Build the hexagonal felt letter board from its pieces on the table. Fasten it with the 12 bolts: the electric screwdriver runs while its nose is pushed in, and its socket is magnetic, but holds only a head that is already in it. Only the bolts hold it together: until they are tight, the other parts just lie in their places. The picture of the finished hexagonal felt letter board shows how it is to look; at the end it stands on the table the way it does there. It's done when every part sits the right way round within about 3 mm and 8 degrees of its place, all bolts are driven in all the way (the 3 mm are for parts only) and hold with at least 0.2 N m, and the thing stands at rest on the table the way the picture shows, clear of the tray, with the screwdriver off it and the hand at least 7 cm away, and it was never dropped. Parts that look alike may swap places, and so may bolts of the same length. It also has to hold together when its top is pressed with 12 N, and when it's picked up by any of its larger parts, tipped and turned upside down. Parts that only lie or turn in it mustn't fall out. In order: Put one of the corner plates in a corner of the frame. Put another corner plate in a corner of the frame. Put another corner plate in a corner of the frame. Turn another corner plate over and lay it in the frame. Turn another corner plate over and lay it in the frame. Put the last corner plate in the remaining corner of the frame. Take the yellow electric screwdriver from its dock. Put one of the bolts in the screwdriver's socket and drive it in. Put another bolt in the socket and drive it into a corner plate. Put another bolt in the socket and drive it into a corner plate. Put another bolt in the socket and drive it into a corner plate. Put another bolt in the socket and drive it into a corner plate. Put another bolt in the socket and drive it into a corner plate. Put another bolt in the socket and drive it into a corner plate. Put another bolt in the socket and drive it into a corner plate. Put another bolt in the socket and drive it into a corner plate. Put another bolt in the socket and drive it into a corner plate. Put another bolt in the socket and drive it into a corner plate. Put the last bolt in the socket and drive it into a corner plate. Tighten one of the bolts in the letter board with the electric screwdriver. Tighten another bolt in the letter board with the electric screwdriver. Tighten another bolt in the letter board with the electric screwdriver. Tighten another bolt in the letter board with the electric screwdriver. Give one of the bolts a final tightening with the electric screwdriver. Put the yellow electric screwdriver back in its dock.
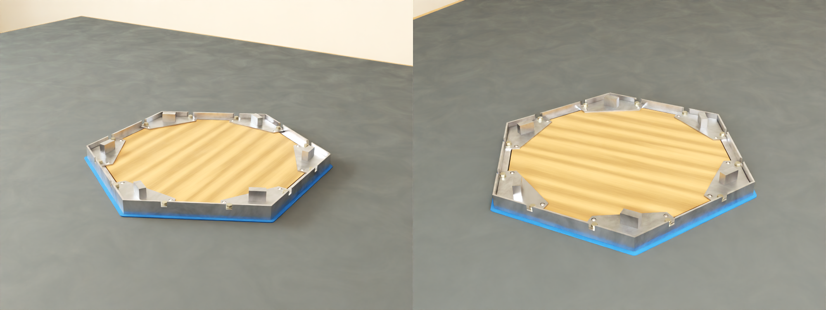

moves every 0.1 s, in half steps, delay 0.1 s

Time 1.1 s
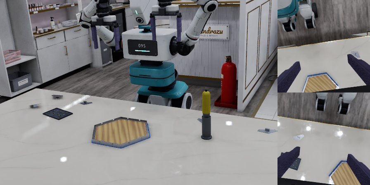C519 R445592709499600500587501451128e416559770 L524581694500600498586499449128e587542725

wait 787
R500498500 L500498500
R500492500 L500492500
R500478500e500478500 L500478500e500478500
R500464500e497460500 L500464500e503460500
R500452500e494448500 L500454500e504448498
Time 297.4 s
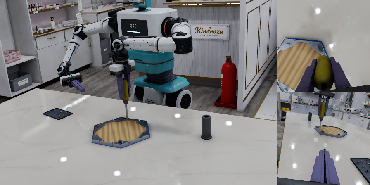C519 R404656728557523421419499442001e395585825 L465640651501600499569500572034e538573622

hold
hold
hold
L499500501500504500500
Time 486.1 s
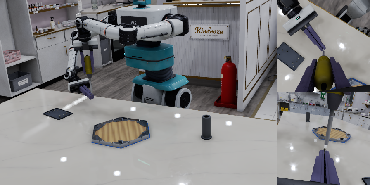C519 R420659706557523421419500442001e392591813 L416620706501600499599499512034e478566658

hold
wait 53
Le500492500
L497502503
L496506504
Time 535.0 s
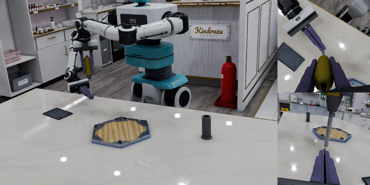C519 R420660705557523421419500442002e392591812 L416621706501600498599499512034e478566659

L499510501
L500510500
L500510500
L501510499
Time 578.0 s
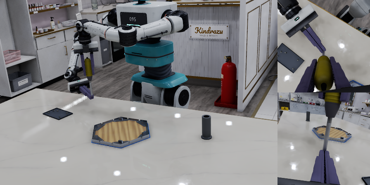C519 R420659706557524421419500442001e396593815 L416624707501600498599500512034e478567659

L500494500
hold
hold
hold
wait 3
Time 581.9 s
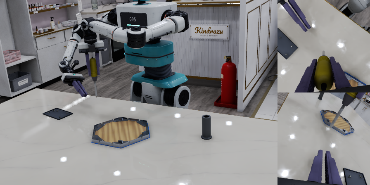C519 R406659713550551430437465430008e394583820 L426621691500600499598501522034e488567646

R455512484505476545500 L540512436500488500500
R457512485505474545500 L540514436500488500500
R457510485508472545500e481486464 L541514435499490499500
R457510485509470543500 L541512435499490499500
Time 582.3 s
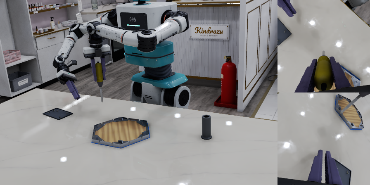C519 R396661709542569441467451419008e390581814 L434624676500600499595500530034e500570637

R454508485507468542500 L541514432500488500500
R456510486509466541500 L541516432501488499500
R457508485512464538500 L538516437500490497500
R457506485513464536500 L533520443499492499500e550502481
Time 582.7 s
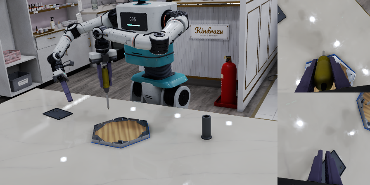C519 R386662706531584456504452412008e386579805 L443628661501600499593500538034e513572629

R456506486513462533500 L526526454500492500500
R454506488514462532500 L521528465500494500500
R454506488515460530500 L513524480
R453506486517458529500 L508518491499498499500
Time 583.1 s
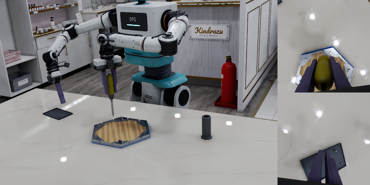C519 R375663702520594472540467415008e384578793 L448634651501600499590500543034e522574626

R451510485518458528500 L504510496
R451514485520460526500
R457520488519462523500
R464522489518466519500
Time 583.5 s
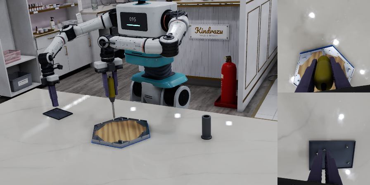C519 R365665698507599491570488429008e383577777 L449636650502600498590499543034e524575626

R474522493513476512500
R486516495507484507500 L499498501501500501500
R494510500504492504500
hold
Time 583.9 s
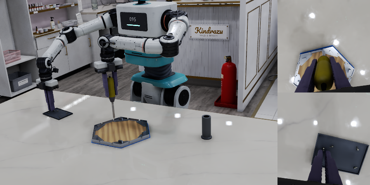C519 R360670697500600500581500441008e385578766 L449636651501600499590499543034e524575626

hold
R500500500
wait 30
R500506500 L500500503
R500514500 L497504506
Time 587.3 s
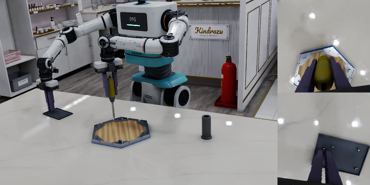C519 R360670697499600500581501442008e386579765 L449636651501600499590499543034e524576626

R500518500 L497506506
R497516500 L500506503
R497510500499500501500 L501504501
hold
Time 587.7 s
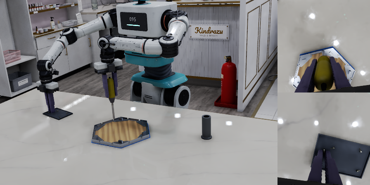C519 R360673697500600500581501442008e386580764 L448637652501600499590499543034e523576626

hold
L499498499
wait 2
L497498500
L497500500
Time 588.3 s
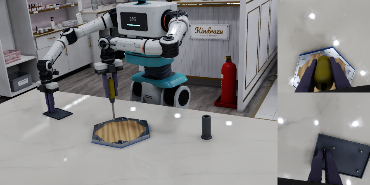C519 R360673697499600500581501442008e386580765 L449638652501600499590500543034e523577626

L497502500
L500504500
L500504500
L499502499
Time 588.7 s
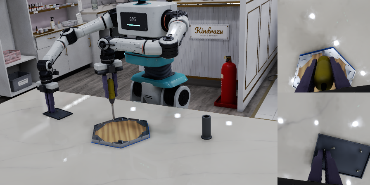C519 R360673697499600500581501442008e386580765 L448638652501600499590500543034e523577626

hold
L500500500
hold
hold
hold
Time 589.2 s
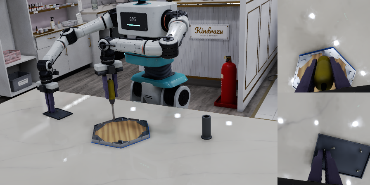C519 R360673697499600500581501442008e386580765 L448639652501600499590500543034e523577626

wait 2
R500506500500500500492
L497504500
L497508500
L497506500
L497506500
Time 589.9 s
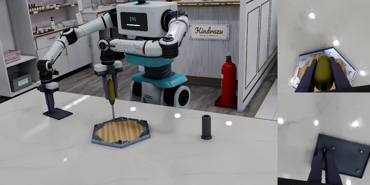C519 R360673697499600500581501442002e386580765 L448640651501600499590499543034e523577627

hold
L500506500
hold
hold
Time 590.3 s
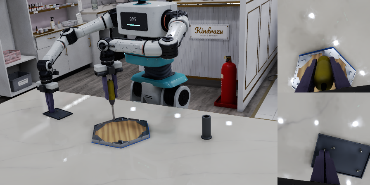C519 R360673697499600500581501442001e386580765 L448640652502600499590499543034e523578627

hold
L500506500
hold
hold
hold
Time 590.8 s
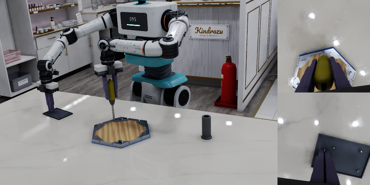C519 R360673697499600500581501442001e386580765 L448640652501600499590499543034e523578627

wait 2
R500500500 L499506501500498500500
R500492500 L499508501500496500500
R501478499497506497500 L500508500499494501500
R504464498488520492500 L500506500500492503500
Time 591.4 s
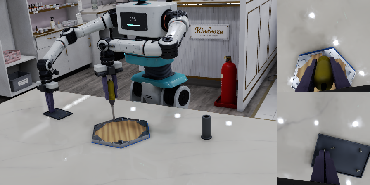C519 R360672697499600500581500441001e386580765 L448640652502600499589499545034e523578627

R511462502484532485500 L500506500501490501500
R519464509481538480500e486486563 L499506501500488500500
R528470514479542475500 L499508501500488500500
R533480520480542474500 L500508500500490503500
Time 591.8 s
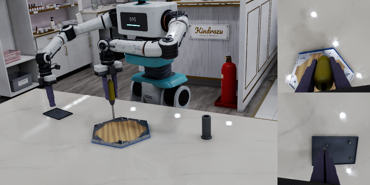C519 R363664698509599486563484424001e383577775 L448640651502600498586499552034e523578627

R535488521483542471500 L501508501500490503500
R534492523483540468500 L500508500500488500500
R532496521484540467500 L500508500500488500500
R532496521486538465500 L500508500500490500500
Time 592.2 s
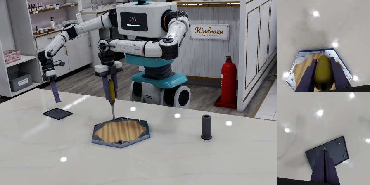C519 R370661704522592468531462413001e383578791 L448640651502600499581499559034e523579627

R532494521489538465500 L501508501501490501500e503498500
R532494521490536464500 L501506501501488501500
R532494521490534461500 L501506501500488500500
R529496521491534459500 L500508500500490500500
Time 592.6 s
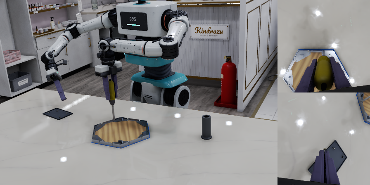C519 R378661709534581452493451413001e386579804 L448640651501600499576500565034e523578627

R531494520491532459500 L500508500500490500500
R532494521493530458500 L500508500500488500500
R534492523495528455500 L500506500500488500500
R535492524495524452500 L500506500500490500500
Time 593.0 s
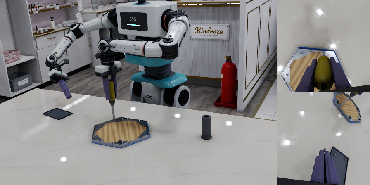C519 R385660714544565438457454422001e390581813 L448641650502600499570500571034e523578627

R534492525495522452500 L500508500500490500500
R532492524495522452500 L500508500500488500500
R531492526498520452500 L500504500501490501500
R534492528499518450500 L500500500501492501500
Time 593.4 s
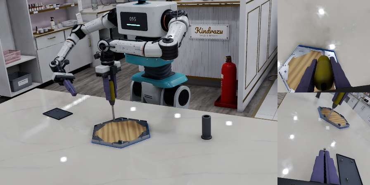C519 R394658719552545427431472433001e393583819 L448641650502600499564500577034e523579627

R534492528498514452500 L500498500
R531492528498510458500
R528494526499506469500
R522498520501504484500
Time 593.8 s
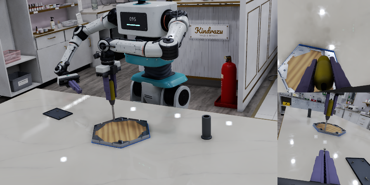C519 R401656725556526422419497441001e396585822 L448640650502600499562500578034e523579627

R515500514
R507500507500498500500
hold
hold
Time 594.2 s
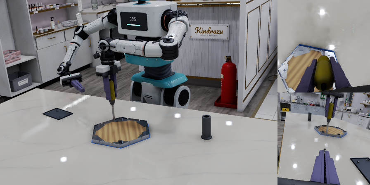C519 R404656728557523421419500442001e397585824 L448640650501600499562500578034e523579627

hold
hold
L500506503
L500516503
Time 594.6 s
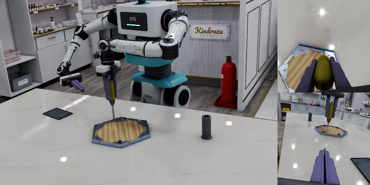C519 R404656728557524421419500441001e397585824 L448640650502600499562500578034e523579627

L500516503500500500500
L499506501
L500504500
hold
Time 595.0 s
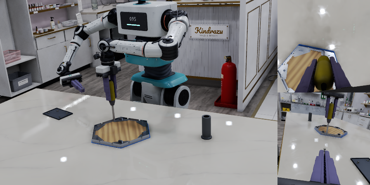C519 R404656728557524421419500441001e397585824 L448641650502600499562500578034e523579627

L501504501
L501500501
L500498500
hold
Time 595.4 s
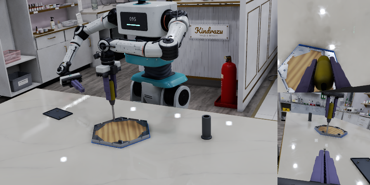C519 R404656728557524421419500441001e397585824 L448640650501600499562500578034e523579627

hold
hold
hold
hold
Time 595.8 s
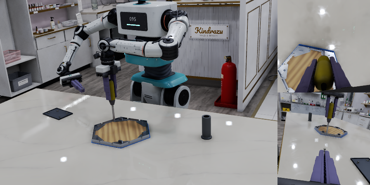C519 R404656728557524421419500441001e397585824 L448640650502600499562500578034e523579627

L500512500
L500522500
L500510500
L500496500
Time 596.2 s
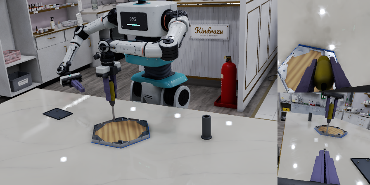C519 R404656728557524421419500441001e397585824 L448641650502600499562500578034e523580627

L500494500
hold
hold
hold
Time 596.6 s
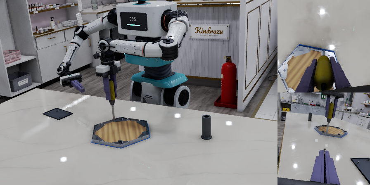C519 R404656728557524421419500441001e397585824 L448640650502600499562500578034e523579627

hold
L500504500
L500516500
L499520501
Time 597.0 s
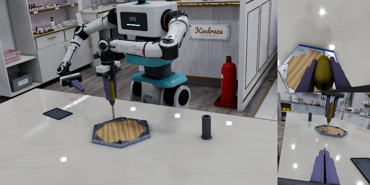C519 R404656728557524421419500441001e397585824 L448641650502600499562500578034e523579627

L499502501
L500494500
R500500500 L500496500
hold
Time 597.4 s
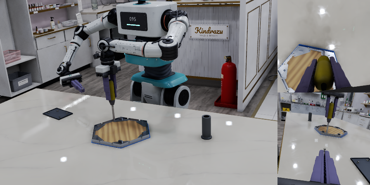C519 R404656728557524421419500441001e397585824 L448640650502600499562500578034e523579627

hold
hold
hold
L500500500501510501500
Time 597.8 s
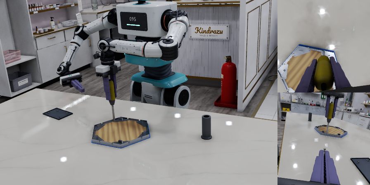C519 R404656728557524421419500441001e397585824 L448640650502600499562500578034e523579627

L500500500501532501500e503490497
L499500501500558500500
L499500501500584500500
L500500500501602501500
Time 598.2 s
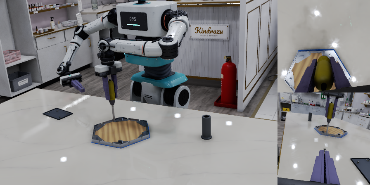C519 R404656728557524421419500441001e397585824 L448640651502600498584500554034e523578627

L500500500501608501500
L500500500501608501500e501486496
L500500500500608500500
L500500500500608500500
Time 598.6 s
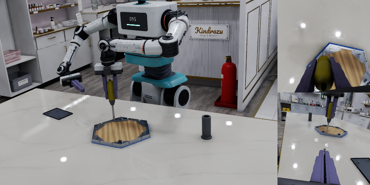C519 R404656728557524421419500441001e397585824 L450640654500600498597499476034e523576626

L500500500501608501500
L500498500501608501500e503488497
L499500501501608501500
L499500501500608500500
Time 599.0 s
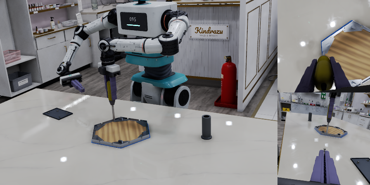C519 R404656728557524421419500441001e397585824 L453640655499600499549499413034e523574626

L499500501500608500500e500490497
Re497494497 L500500500501610501500
L500500500501610501500
L499500501501608501500
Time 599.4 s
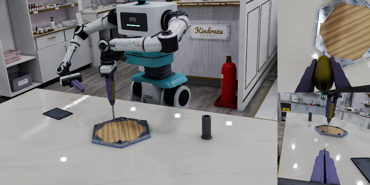C519 R404656728557524421419500442001e397585824 L456640653499600500469499405034e523571625

L499500501501608501500
L499500501501608501500
L499500501501608501500
L499500501501608501500e499490499
